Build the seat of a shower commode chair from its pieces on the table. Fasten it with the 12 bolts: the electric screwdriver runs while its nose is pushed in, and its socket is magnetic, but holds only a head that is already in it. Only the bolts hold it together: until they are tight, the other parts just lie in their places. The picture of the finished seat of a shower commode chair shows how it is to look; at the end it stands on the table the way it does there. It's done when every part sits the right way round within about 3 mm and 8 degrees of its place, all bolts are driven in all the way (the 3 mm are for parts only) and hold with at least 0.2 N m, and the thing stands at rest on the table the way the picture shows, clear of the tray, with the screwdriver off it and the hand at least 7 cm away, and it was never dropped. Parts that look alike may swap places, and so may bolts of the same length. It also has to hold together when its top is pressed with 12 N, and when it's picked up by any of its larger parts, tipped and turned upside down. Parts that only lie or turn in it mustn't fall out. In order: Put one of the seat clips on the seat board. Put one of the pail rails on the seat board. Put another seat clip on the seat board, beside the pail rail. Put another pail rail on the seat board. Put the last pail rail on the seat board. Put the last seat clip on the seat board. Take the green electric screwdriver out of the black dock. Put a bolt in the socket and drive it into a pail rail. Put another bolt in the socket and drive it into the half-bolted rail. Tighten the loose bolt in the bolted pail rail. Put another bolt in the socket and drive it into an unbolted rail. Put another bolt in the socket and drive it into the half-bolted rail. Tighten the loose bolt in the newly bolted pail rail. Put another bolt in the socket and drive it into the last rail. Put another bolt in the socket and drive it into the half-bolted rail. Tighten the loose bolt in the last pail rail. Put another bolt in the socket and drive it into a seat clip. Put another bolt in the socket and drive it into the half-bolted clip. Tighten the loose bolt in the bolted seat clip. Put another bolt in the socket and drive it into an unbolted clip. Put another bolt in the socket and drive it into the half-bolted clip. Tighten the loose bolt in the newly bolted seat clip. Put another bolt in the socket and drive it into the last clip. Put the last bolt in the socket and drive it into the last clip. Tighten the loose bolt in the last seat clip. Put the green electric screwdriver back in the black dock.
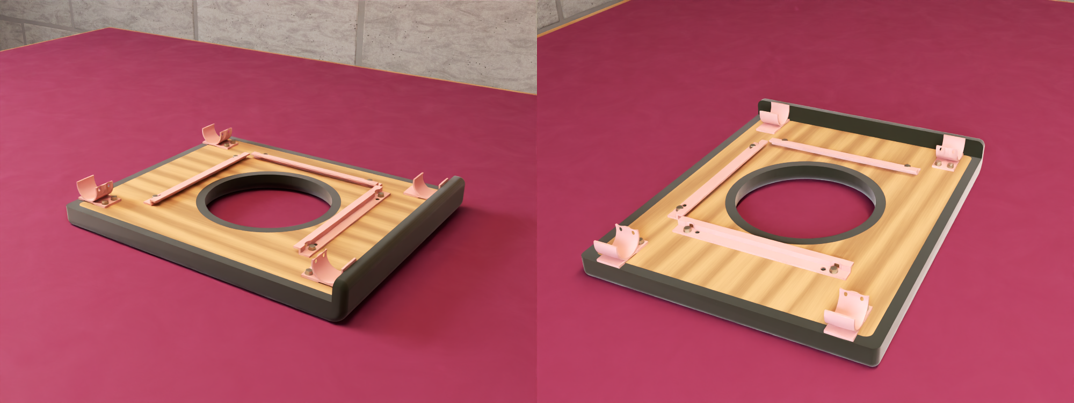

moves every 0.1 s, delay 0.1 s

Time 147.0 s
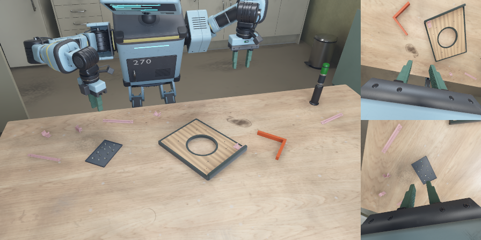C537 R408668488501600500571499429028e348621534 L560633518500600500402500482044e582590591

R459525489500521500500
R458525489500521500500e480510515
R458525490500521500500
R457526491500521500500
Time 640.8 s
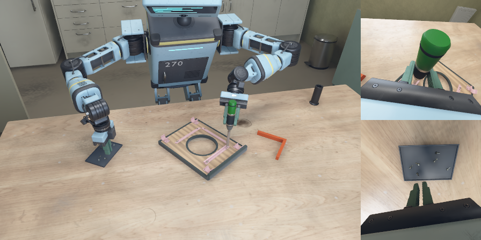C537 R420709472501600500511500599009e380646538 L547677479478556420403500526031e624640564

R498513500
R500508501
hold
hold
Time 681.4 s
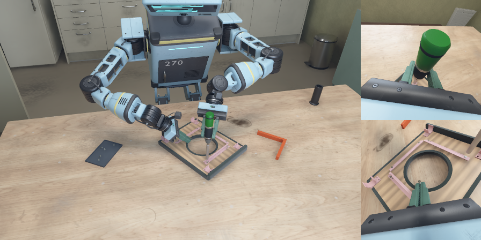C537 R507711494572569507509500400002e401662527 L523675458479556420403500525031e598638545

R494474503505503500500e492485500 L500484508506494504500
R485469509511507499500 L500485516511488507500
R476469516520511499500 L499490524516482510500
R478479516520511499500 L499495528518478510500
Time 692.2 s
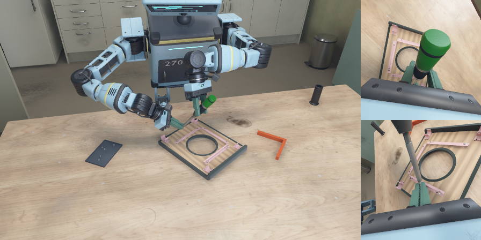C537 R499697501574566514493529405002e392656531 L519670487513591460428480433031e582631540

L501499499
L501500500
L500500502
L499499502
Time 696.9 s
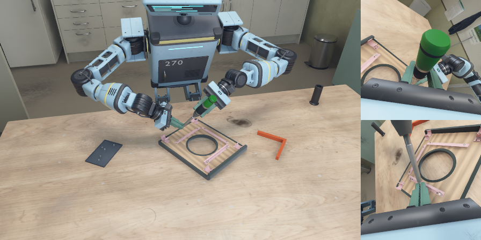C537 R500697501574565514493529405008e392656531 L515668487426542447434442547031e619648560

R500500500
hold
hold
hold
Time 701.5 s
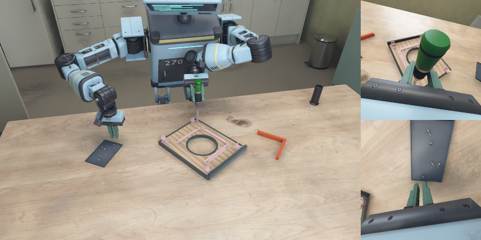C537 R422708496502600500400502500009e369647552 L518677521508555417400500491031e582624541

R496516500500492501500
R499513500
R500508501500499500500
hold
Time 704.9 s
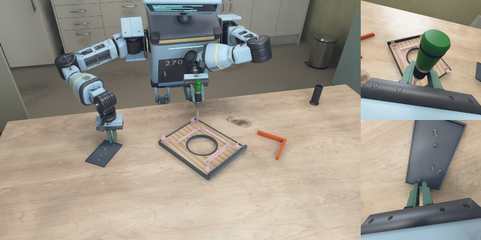C537 R421714496501600500400500492009e369648552 L518677521508555417400500491031e582624541

hold
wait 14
R500500499500499500503
R501502495500491500500 L498500501
R502503490500482500500 L497501502e493496499
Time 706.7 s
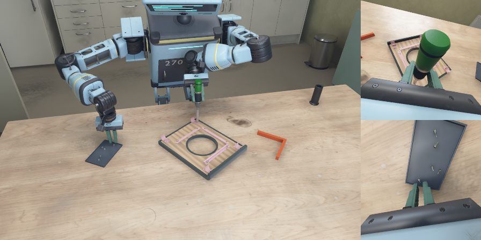C537 R422714495501600500401500483012e369648552 L517678522508555417400500491031e582624541

R501503491500485500500 L497501502e492491500
R500503496 L498500501e493489500
R500503500e500500500 Le494490501
R500502500499500500500 L499500500e495489501
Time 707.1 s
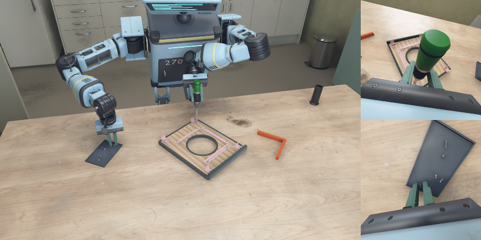C537 R422715493501600499403500474012e371647550 L517677522508555417400500491031e579620541

L500502501e495492501
R500500500499500500495e499501500 L500500501e495490502
L500502500e495491502
R500500501 Le496492502
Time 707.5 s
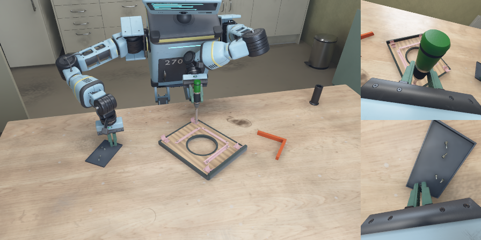C537 R422716493500600499403500474006e370649550 L517678522508555417400500491031e577616541

hold
L500501500
R499499499
R499499498
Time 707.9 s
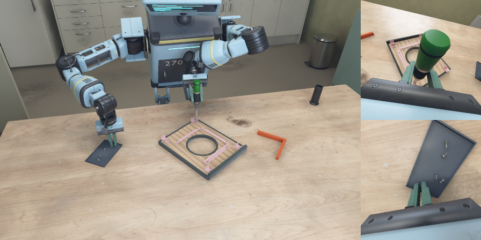C537 R422716493500600499403500474006e370648550 L517678522508555417400500491031e577615541

R497499495
R496499492
R496500491
R497500492
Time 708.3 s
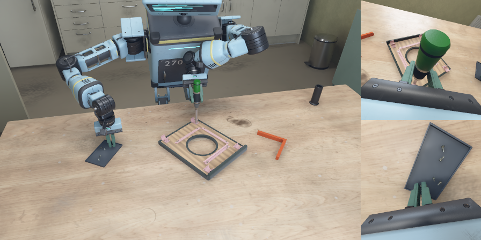C537 R420716490501600499403500474006e371649549 L517678522508555417400500491031e577615541

hold
R500500498500500500506
hold
hold
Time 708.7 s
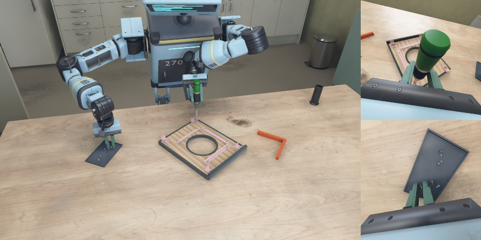C537 R420716489501600499404500474012e372649549 L517678522508555417400500491031e577615541

hold
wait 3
R500498500
R499496501500500500497
R498495505500500500507
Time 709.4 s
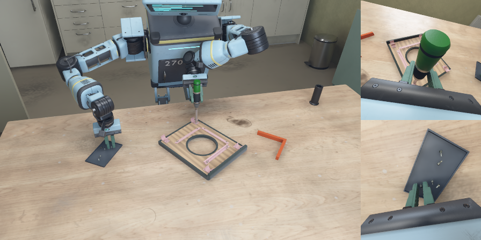C537 R420715490500600499404500474008e371649549 L517678522508555417400500491031e577615541

R498495509
R498496507
hold
hold
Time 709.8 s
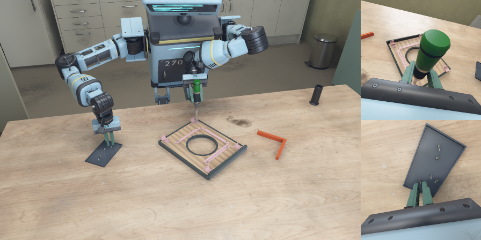C537 R419713492500600499403500474009e370648551 L517678522508555417400500491031e577615541

hold
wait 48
R500501500500498500500
R499503501501491500500 L500499500e498494502
R498506502501486500500 L500498500e496489503
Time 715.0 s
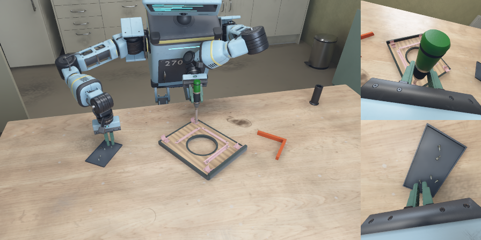C537 R419714492500600500405500468009e370648551 L517678522508555417400500491031e576614542

R498507502500490500500 L500498501e495488503
R500506501 L500498502
R500505501 Le497495501
R500504501 L500500501
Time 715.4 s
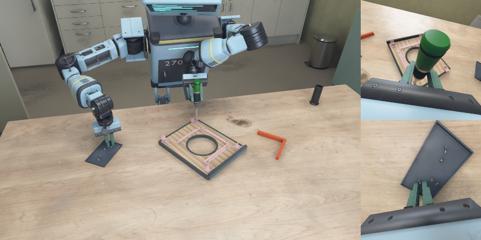C537 R419717492500600500408500460009e370648551 L517678522508555417400500491031e575610542

L500501500
R500502500
L500501500
R500501499500500500491
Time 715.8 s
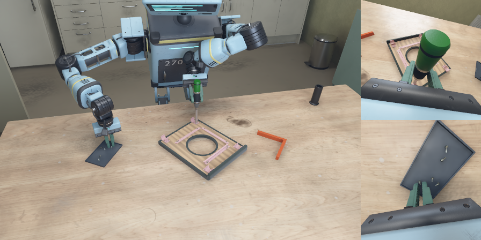C537 R419717493500600500408500460009e370648551 L517678522508555417400500491031e574610542

hold
R501501500
hold
hold
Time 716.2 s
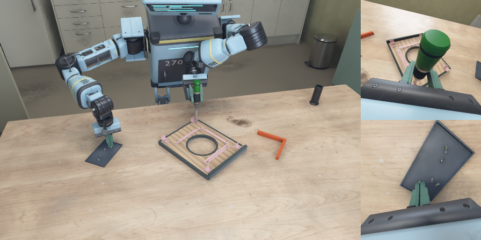C537 R419717492500600500408500460001e370648551 L517679522508555417400500491031e574610542

hold
hold
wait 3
R500501500500500500514
R500501500500500500506
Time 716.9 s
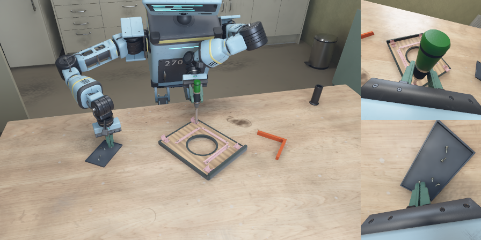C537 R419717492500600500408500460005e370648551 L517679522508555417400500491031e574610542

R500501500500500500495
hold
R500500500
hold
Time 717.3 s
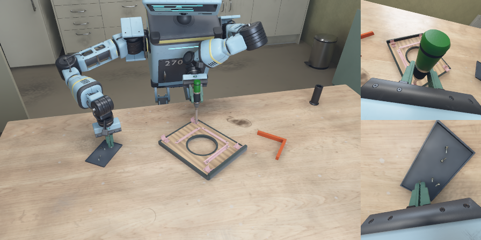C537 R419717492500600500408500460002e370648551 L517679522508555417400500491031e574610542

hold
hold
hold
hold
hold
R499501500
R499501501
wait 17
L500500500
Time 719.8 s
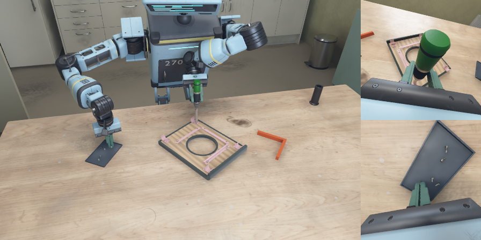C537 R419717493500600500408500460002e370648551 L517679522508555417400500491031e574610542

L500501500
L500501499
L500501499
L500501499
hold
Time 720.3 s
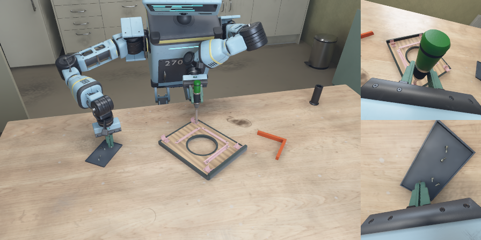C537 R419717493500600500408500460002e370648551 L517679522508555417400500491031e574611542

hold
hold
hold
hold
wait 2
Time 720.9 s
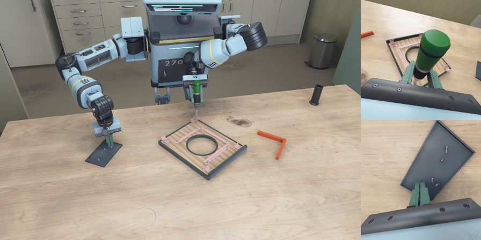C537 R419717493500600500408500460002e370648551 L517679522508555417400500491031e574611542

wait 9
L500500501
L499500502
L499500503
L500500502
L500500502
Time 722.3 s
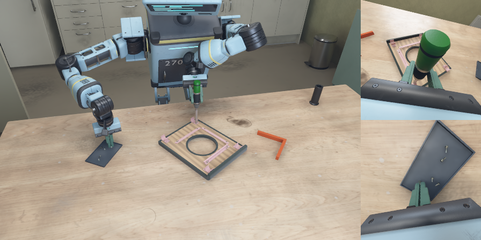C537 R419717493500600500408500460002e370648551 L517679523508554417400500491031e574611542

hold
L500501500
L500501499
hold
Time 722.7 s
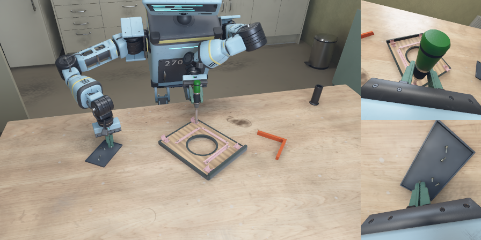C537 R419717493500600500408500460002e370648551 L517679523508554417400500491031e574611542

hold
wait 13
R499496500 L500501500
R499490501 L500501499
R501480500500502500500 L500503499
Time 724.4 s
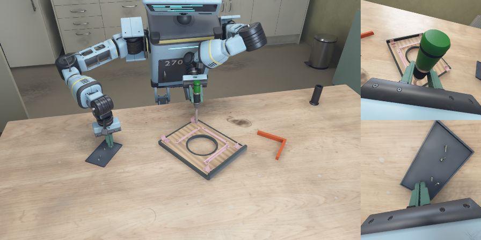C537 R418715493500600500408500460002e369648552 L517679522508555417400500491031e574611542

R503474500500505499500 L500505500
R509478500500514497500 L501506499
R515487500501524496500 L501506499
R521494499502532495500
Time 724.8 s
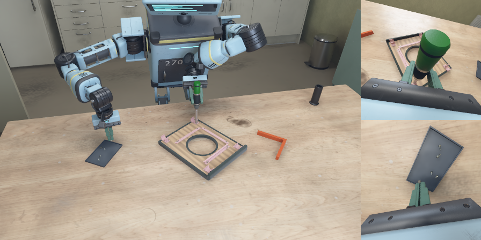C537 R423706493505600500401505486002e369646551 L517680523508555417400500491031e574612542

R524497499503536495500
R524498500504538494500
R523499500505539494500e505500494
R522499500506539494500 L500505499
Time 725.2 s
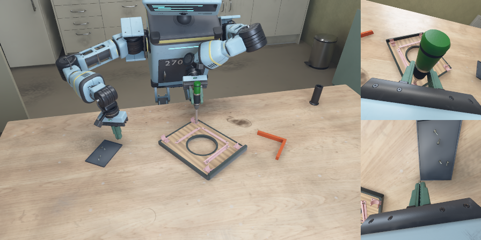C537 R433705493514599501410512542002e372647548 L517680523508555417400500491031e574612542

R523499499506538494500
R522500499507538495500 L501506499
R523499499508538495500
R523499499509537494500
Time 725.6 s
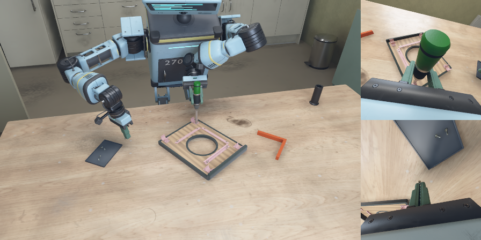C537 R442705493521598501442511580002e374649545 L517681523508555417400500491031e574612542

R522499499510537494500e505502493
R522498499511537495500
R523498500512537495500 L500504499
R523498499512537495500 L500501499
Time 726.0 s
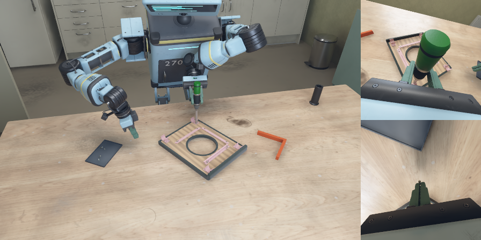C537 R451704493530595503493499600002e377651542 L517681523508555417400500491031e574612542

R522499499513537495500 L500498499
R522499500514536495500e507502494 L500498500
R523500501515536495500
R523500500516536495500
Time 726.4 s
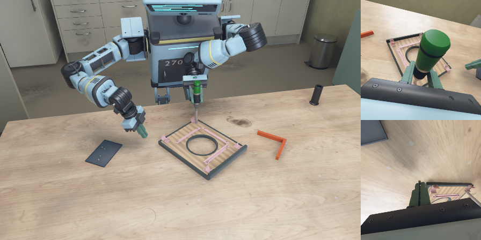C537 R462704494540592504550475583002e380652540 L517680522508555417400500491031e574611542

R524501500517535495500
R524499499517534495500
R523498500518534496500e508502493
R521497500519534496500
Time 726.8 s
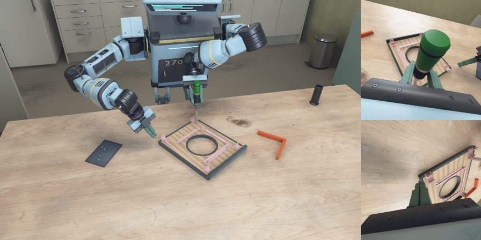C537 R471703494547588505578456545002e384655537 L517680522508555417400500491031e574611542

R521497500519534496500
R521498501520533496500
R522498501521533495500
R522499500522533495500
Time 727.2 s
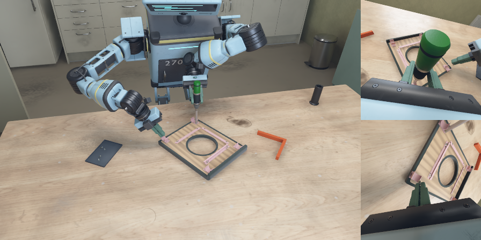C537 R481702494555583505583446489002e387657535 L517680522508555417400500491031e574611542

R522499500523532496500e509502494
R522498500523531496500
R522498500524530496500
R522500501525530496500
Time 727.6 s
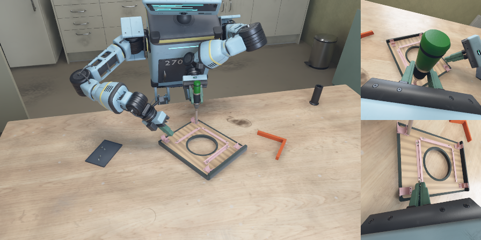C537 R490701494562578506562455436002e391658532 L517680522508555417400500491031e574611542

R523500500525530496500
R523499500526529496500 L500500500
R522499499526527496500e510503494
R520504499521522497500
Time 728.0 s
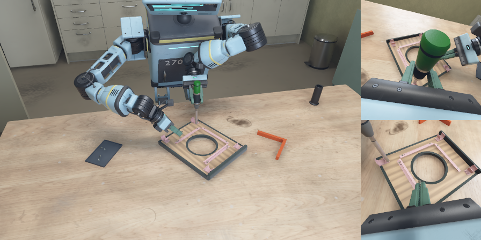C537 R501701493570571507521488403002e396661530 L517680522508555417400500491031e574611542

R517511499516516498500
R512517500509509499500
R507520500504504500500
R505516501
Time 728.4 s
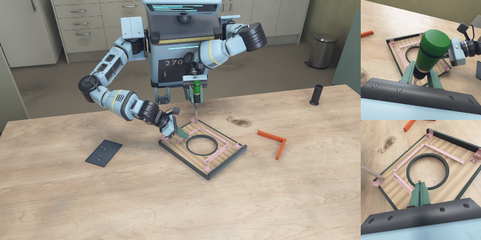C537 R506708493572569507510500400002e400664529 L517680522508555417400500491031e574611542

R503509501
R502506501
R501505500
R500504500
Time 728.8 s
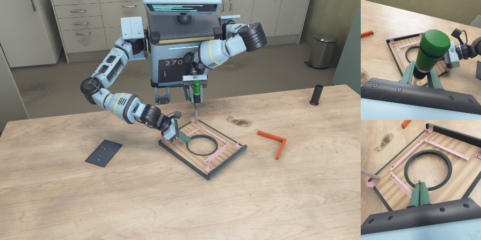C537 R507711494572569507510500400002e401666529 L517680522508555417400500491031e574611542

R499503500
hold
hold
hold
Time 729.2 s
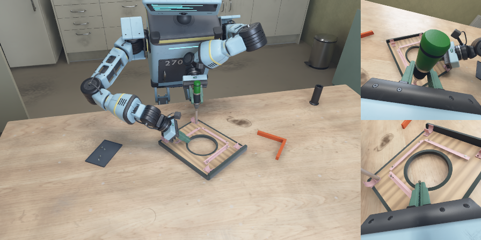C537 R507711494572569507510500400002e401666529 L517680522508555417400500491031e574611542

hold
hold
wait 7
L500497500
L500493500
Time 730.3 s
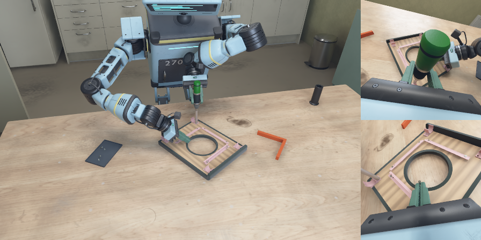C537 R507711494572569507510500400002e401666529 L517680522508555417400500491031e574611542

L500489500
L501489500
L501487499
L501484498
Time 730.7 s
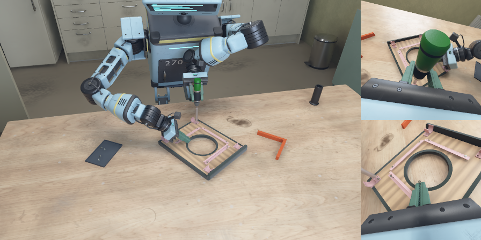C537 R507711494572569507510500400002e401666529 L517675522508555417400500491031e576608543

R500498500 L500485498
R499492500 L500489496501499501500
R497480501503502500500 L503491486505495506500
R492471504507504499500 L505491474510490511500
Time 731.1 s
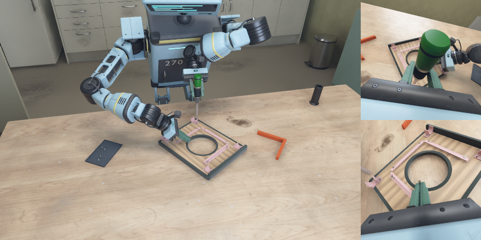C537 R506707494572569507508502400002e400665529 L517670519508558419401497488031e580606545

R481468511515509499500 L506492464514486514500
R473471516521512499500e472484512 L505493459515484515500
R481483515518510499500 L506493458515483514500
R495495511511505500500 L506493459515482513500
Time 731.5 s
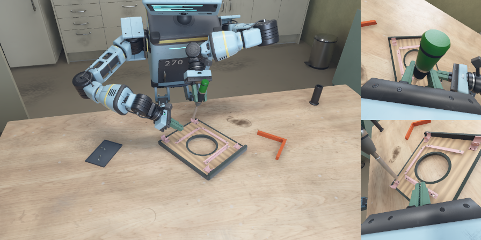C537 R498696499574565513494525403002e391659532 L520667503511576436409482463031e589610546

R504502505505502500500 L507493460515480512500
R505504501 L505493463514481510500
L500497474510486507500
L496502486506491504500
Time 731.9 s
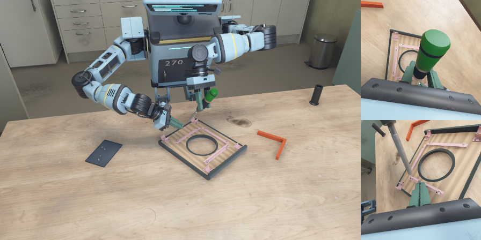C537 R499697500575565515493530405002e392660532 L522665488513589457425480437031e585614544

L495505496
L497504500
L498502501499500500500
hold
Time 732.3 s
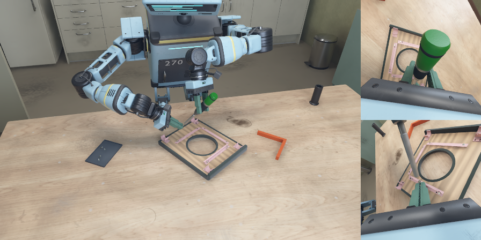C537 R499697500575565514493529405002e392660532 L520667487513590459428480434031e583615543

hold
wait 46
L499501500
L497503500
L496504500
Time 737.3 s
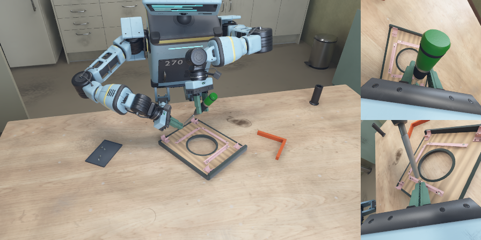C537 R499697500575565514493529405002e392660532 L520668487513590459428480434031e582616542

L497504501
L498503502
L499502502
L499501502
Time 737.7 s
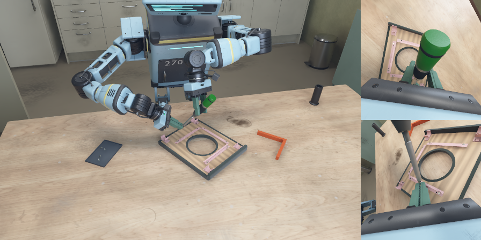C537 R499697500575565514493529405002e392660532 L519669487513590459428480434031e582616542

hold
L499500501
hold
hold
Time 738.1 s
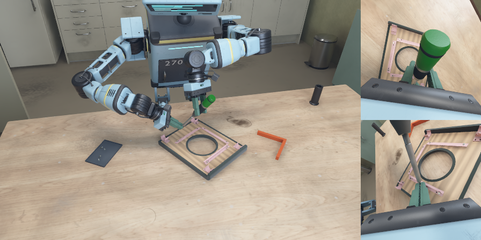C537 R499697501574565515493530405002e392660532 L519670487513590459428480434031e581616542

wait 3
L500499500
L501499499
L501499500
L502500502
hold
